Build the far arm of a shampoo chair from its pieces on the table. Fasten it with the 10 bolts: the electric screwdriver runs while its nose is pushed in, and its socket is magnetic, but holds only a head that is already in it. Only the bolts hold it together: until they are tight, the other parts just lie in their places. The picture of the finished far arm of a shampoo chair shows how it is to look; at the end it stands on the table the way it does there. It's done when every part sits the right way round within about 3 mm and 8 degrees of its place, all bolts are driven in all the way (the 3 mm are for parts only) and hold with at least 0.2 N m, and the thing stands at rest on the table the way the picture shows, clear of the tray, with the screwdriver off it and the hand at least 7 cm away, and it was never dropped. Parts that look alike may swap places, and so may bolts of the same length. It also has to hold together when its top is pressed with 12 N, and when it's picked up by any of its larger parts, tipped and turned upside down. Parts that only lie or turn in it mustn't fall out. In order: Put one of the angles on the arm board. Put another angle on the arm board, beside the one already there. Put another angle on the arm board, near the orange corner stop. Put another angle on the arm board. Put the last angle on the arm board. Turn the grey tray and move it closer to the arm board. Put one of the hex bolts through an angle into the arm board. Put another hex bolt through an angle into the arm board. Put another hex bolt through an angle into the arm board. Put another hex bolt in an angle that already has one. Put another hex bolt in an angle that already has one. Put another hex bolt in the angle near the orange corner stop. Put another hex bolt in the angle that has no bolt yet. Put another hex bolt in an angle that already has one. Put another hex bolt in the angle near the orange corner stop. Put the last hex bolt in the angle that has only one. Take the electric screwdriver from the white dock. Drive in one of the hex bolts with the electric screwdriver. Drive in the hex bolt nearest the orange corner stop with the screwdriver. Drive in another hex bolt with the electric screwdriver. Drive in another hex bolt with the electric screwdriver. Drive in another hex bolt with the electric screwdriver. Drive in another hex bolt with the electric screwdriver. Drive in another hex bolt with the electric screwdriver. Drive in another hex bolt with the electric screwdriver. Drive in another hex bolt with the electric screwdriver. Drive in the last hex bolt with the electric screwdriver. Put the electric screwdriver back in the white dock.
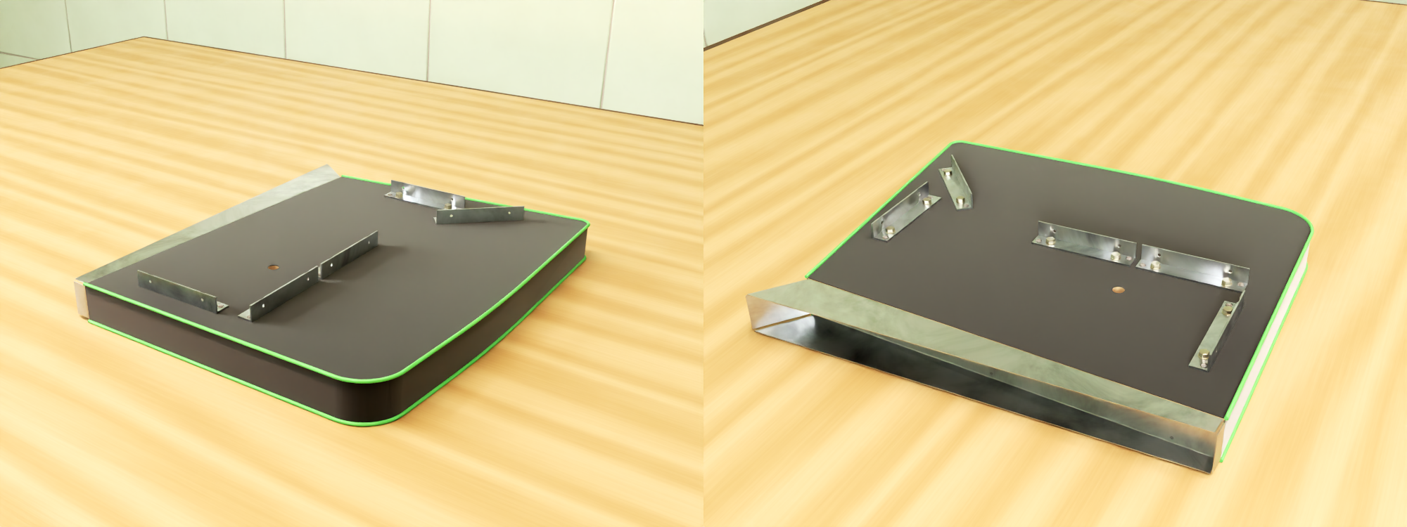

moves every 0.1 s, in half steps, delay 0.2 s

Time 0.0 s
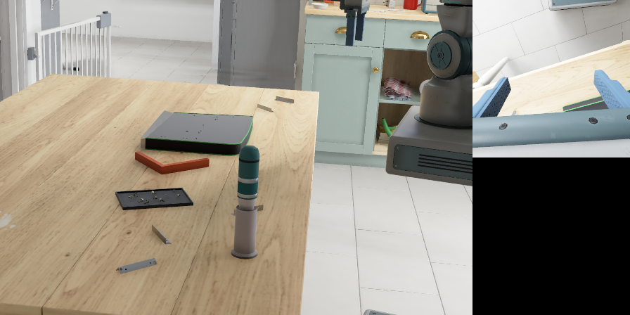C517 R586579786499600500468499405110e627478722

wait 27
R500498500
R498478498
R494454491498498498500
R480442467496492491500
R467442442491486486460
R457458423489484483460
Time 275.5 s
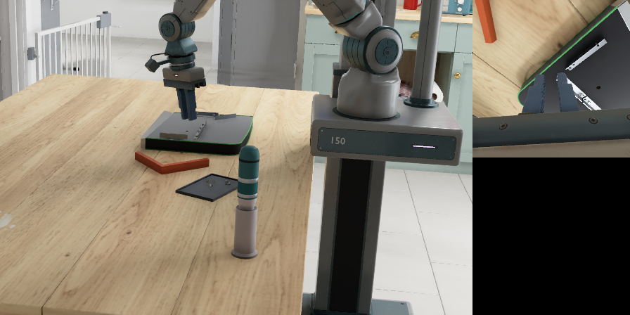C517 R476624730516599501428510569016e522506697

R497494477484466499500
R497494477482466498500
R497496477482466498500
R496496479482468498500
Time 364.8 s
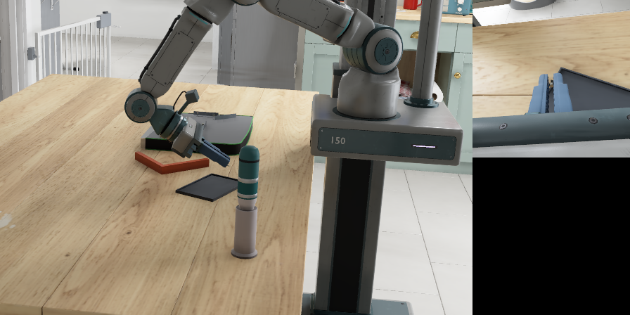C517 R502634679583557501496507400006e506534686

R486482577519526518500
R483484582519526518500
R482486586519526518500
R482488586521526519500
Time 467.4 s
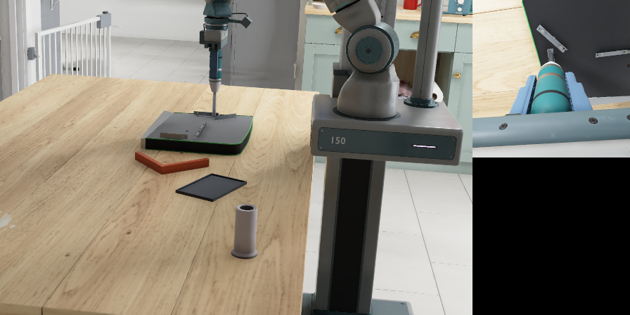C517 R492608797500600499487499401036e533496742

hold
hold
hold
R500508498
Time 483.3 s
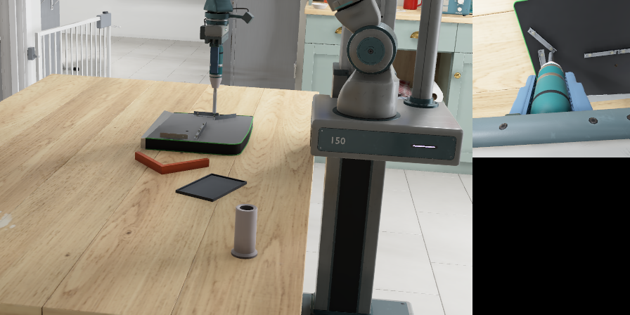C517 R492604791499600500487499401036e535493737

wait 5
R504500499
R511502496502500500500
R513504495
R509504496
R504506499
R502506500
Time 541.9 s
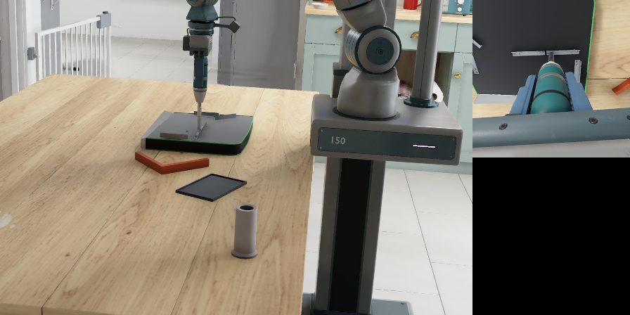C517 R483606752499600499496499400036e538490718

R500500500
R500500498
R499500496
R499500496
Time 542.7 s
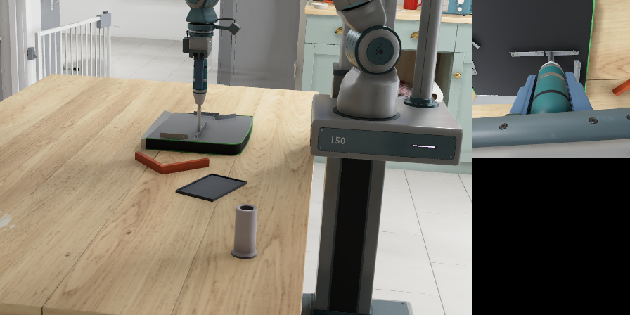C517 R483607751500600500496500400036e538490718

R498494498
R498490498
R498488500
R497486504
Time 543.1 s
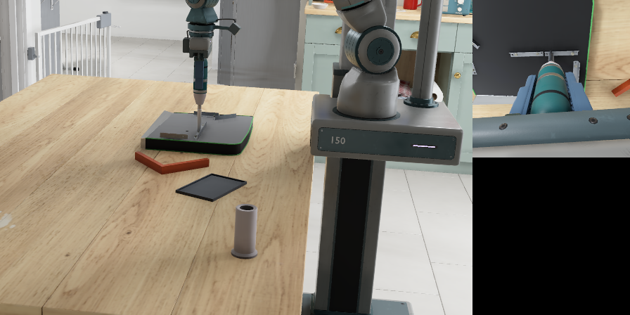C517 R483607751500600500496500400036e538490717

R492484507
R487484505
R489488506
hold
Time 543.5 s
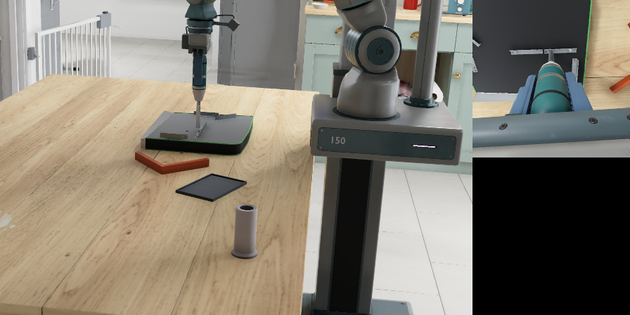C517 R482604751499600499496499400036e539489718

hold
hold
hold
hold
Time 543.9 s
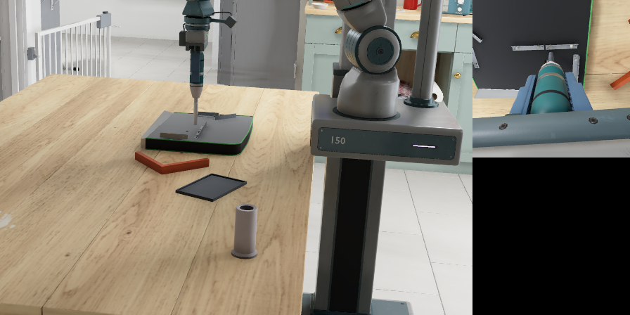C517 R481603752500600499496499400036e539490718

hold
hold
hold
hold
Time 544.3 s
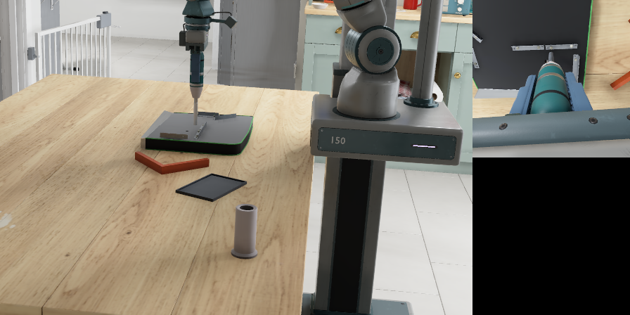C517 R481603752499600499496499400036e539490718

hold
hold
R507504497
R511512494502500498500
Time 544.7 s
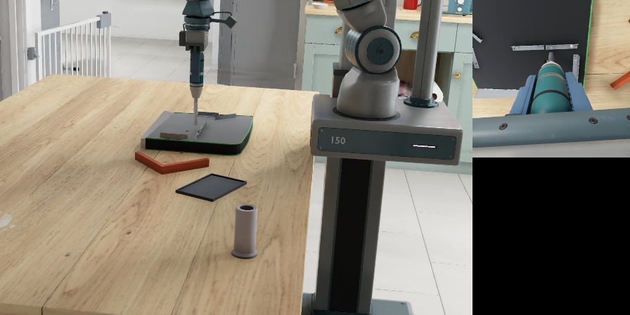C517 R481603752499600499496499400036e539490718

R511512494
R507508497
R504504501
R502504500
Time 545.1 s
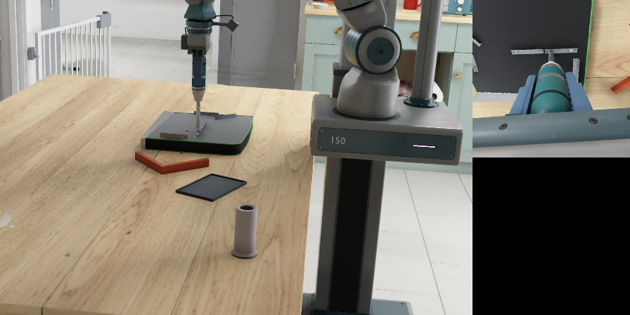C517 R482605751500600500496500400036e538490717

R500504500
R500502500
R500502500
hold
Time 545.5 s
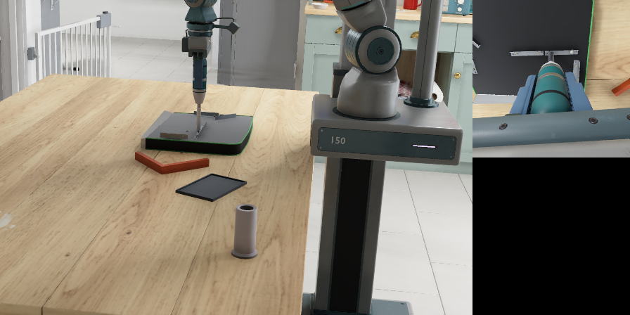C517 R483607751500600500496500400036e538490717

hold
hold
hold
hold
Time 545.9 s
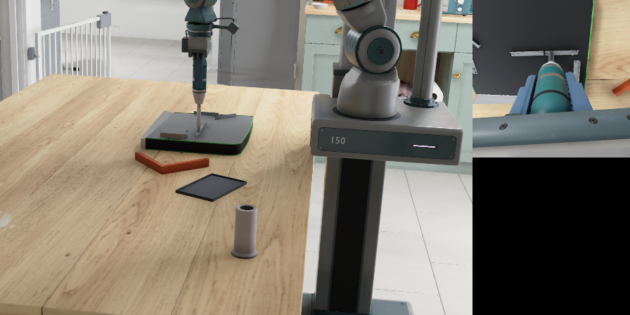C517 R483607751500600501496501400036e538490717

hold
R500502500500508500500
R500500500500522500500
R500500500500534500500
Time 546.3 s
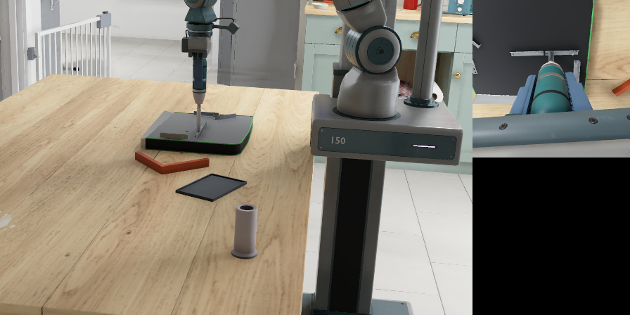C517 R483607751500600501496501400036e538490717

R498500498500538500500
R498500498500538500500
R500500500500538502500
R502500500498538502500
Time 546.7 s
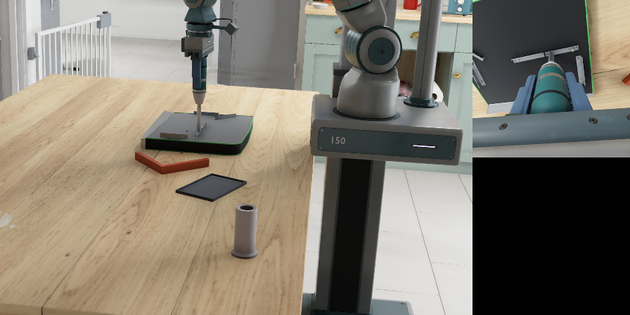C517 R483607751501600501475501403036e537491715

R502500500498538502500
R502500502498538500500
R502500502500538500500
R504500503500538500500
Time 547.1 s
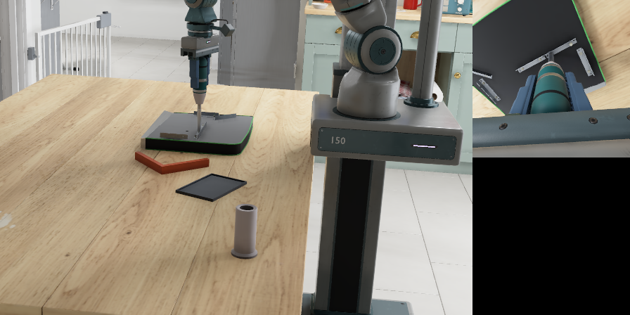C517 R483607751500600501448501414036e536491713

R502498500500536500500
R500498500500538500500
R500498500500538500500
R500498500500538500500
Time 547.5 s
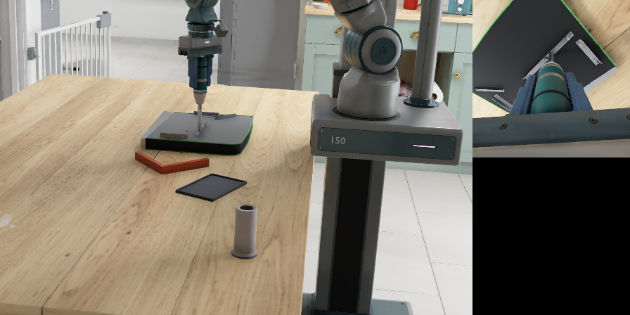C517 R483607751500600500427501432036e535492711

R500500500500538500500
R500500500500538500500
R500500500500536500500
R500500500500530500500
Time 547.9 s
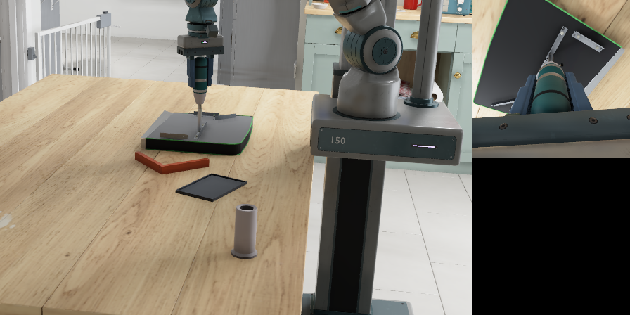C517 R483607751501600501410501456036e534493709

hold
R500500500500504502500
R500500500
hold
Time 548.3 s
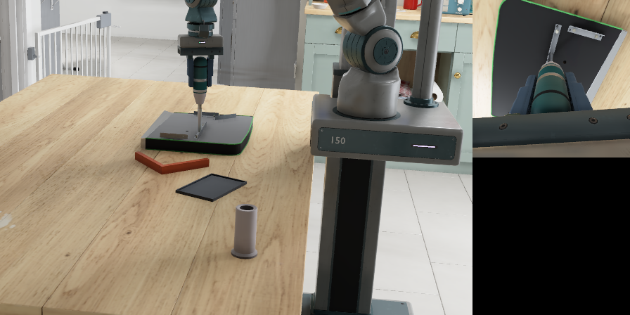C517 R482607751501600501403501475036e533494707

hold
hold
hold
hold
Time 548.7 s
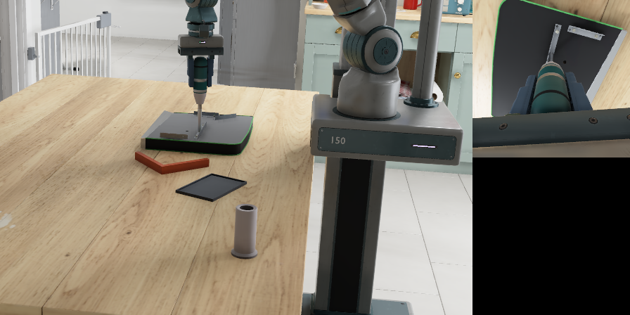C517 R483607751501600501403501476036e533494707

hold
hold
hold
hold
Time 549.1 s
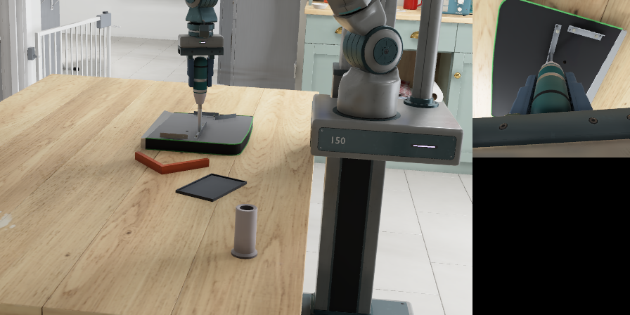C517 R483607751501600501403501476036e533494707

hold
hold
R498498500
R498486500
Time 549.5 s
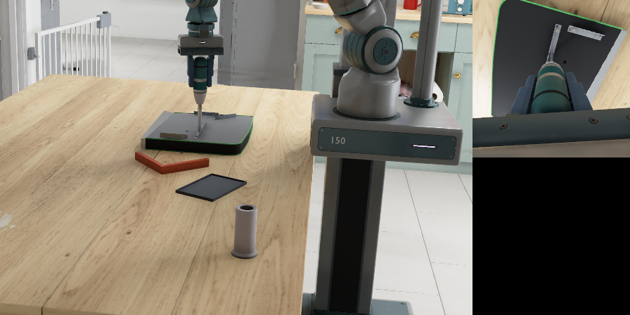C517 R483607751501600501403501476036e533494707

R500472500
R502472500500492500500
R500480502500482500500
R498488502500472500500
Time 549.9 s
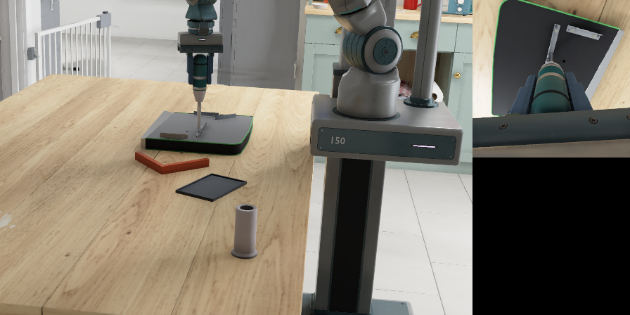C517 R482605751500600500403501476036e535493707

R497490504500466500500
R497494505500464500500
R495496505500462500500
R497502504502462502500
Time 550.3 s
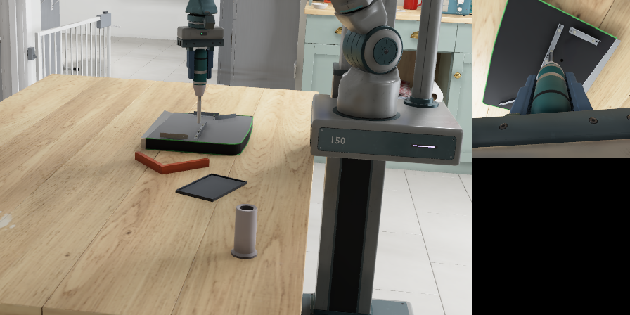C517 R482602751500600501408500461036e537491709

R497504504502466502500
R500506502500476500500
R500504502500488500500
hold
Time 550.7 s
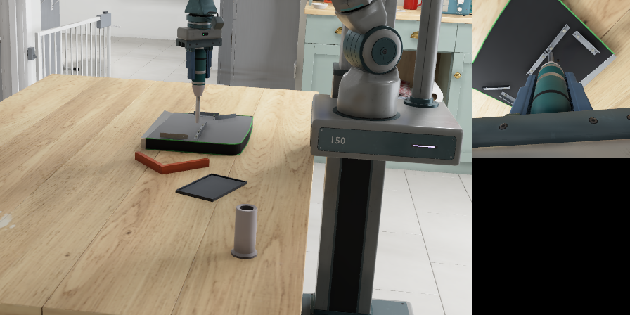C517 R482602752499600501424500435036e537491711

R500498498500498500500
hold
hold
R502498500
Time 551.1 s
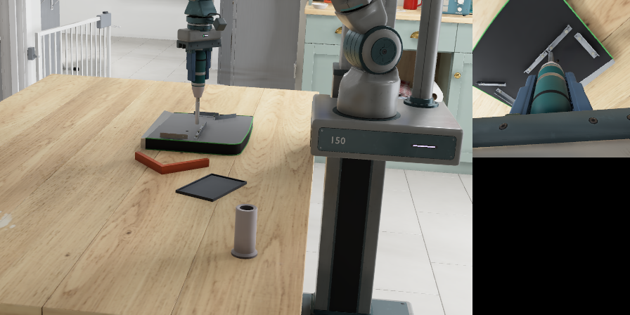C517 R482603752499600501428500431036e537491712

hold
hold
hold
hold
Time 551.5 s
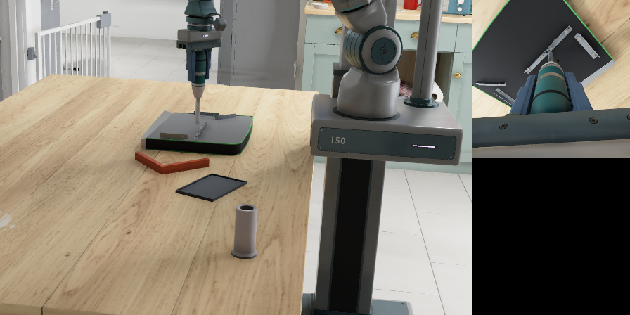C517 R482603752499600501428500430036e537491712

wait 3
R503504496
R508512491500500502500
R508512489
R506506493
R503504496
R500506500
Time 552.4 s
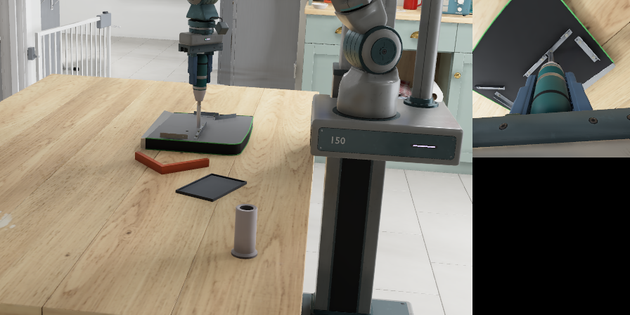C517 R483605751498600501428499430036e537491712

R500504500
R500502500
R500502500
hold
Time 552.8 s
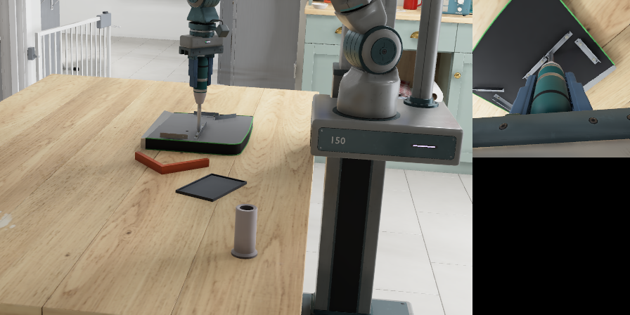C517 R483607751498600501428499430036e536491712

hold
hold
hold
hold
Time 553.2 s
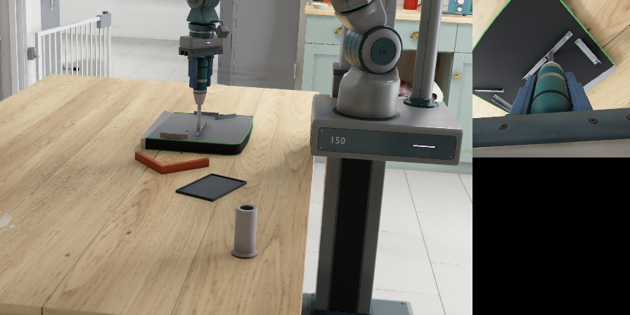C517 R483607751498600501428499430036e536492712

hold
R502500500
R502504500
R502506500
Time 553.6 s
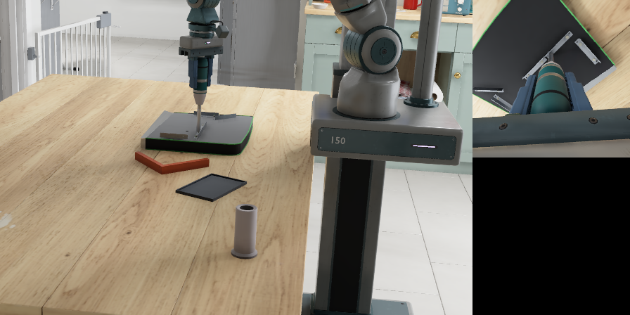C517 R483607751498600501428499430036e536492712

R502508500
R500510500
R500510500
hold
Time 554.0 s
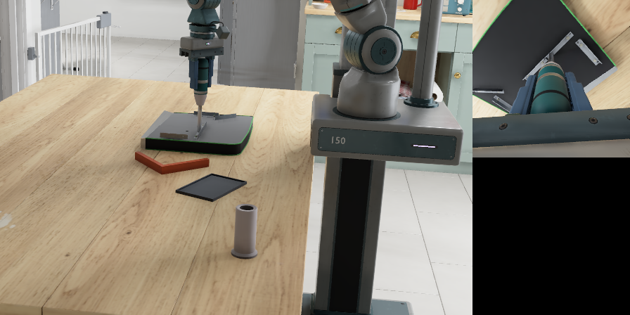C517 R483608751498600501428499430036e536492712

R500508500
hold
hold
hold
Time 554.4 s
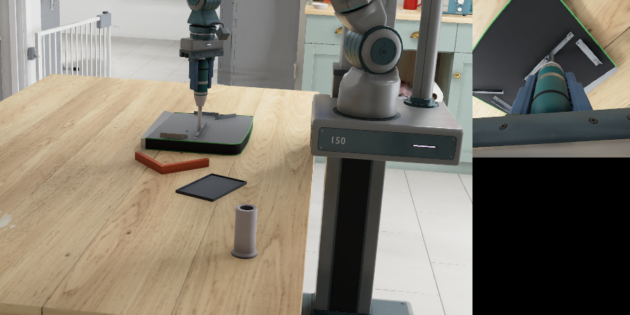C517 R483608751498600501428499430036e535492712

hold
R500508500
hold
hold
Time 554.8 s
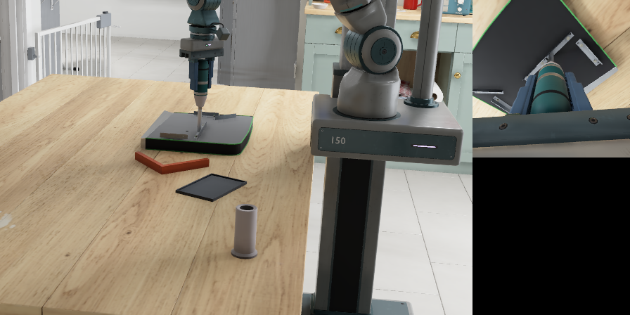C517 R483609751498600501428499430036e535492712

hold
hold
hold
hold
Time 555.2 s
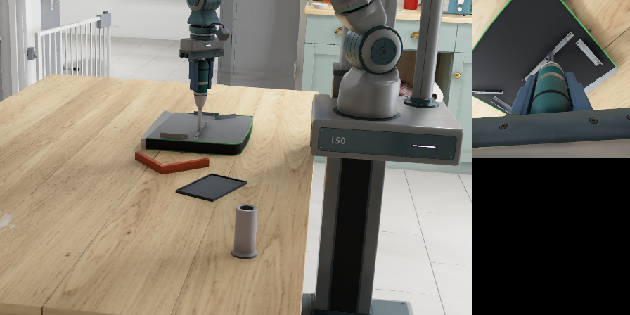C517 R483609751498600500428499430036e535492712

R500508500
hold
hold
hold
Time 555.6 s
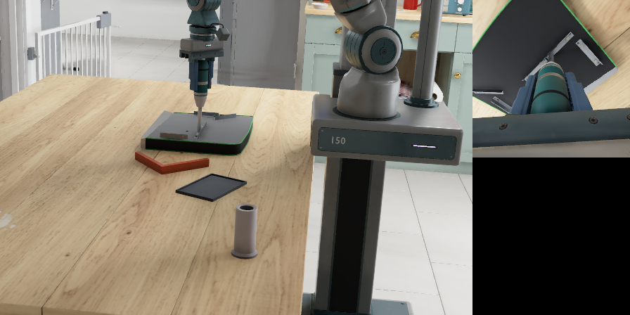C517 R483609751498600500428499430036e535492712

hold
hold
hold
hold
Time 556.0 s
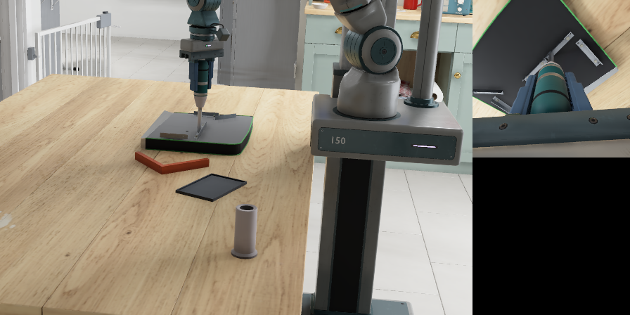C517 R483609751498600500428499430036e535492712

hold
hold
hold
hold
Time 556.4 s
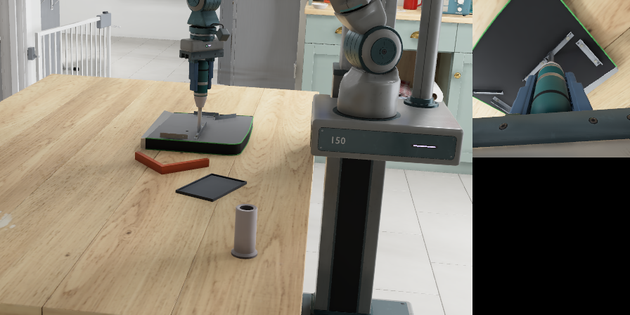C517 R483609751498600500428499430036e535492712

hold
hold
hold
hold
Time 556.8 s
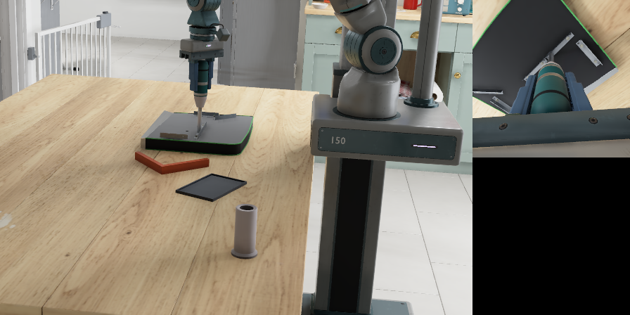C517 R483609751498600501429499429036e535492712

hold
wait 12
R500502500
R500492500
R500484500
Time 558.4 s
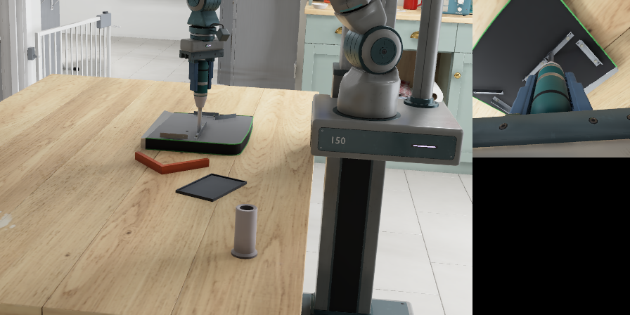C517 R483609751498600500428499430036e535492712

R500478500
R499470496
R495468485
R491478467
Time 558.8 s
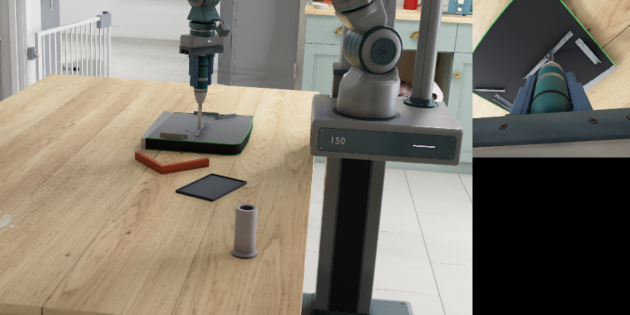C517 R483605751499600501428499430036e537491712

R486494450500500498500
R486506450
R490512471
R498508491
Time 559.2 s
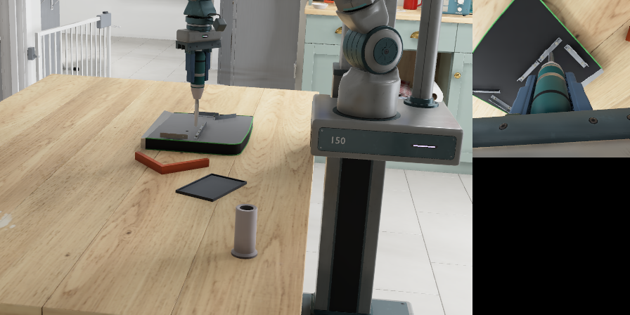C517 R482602744499600501428500430036e540490709

R500502500
hold
hold
hold
hold
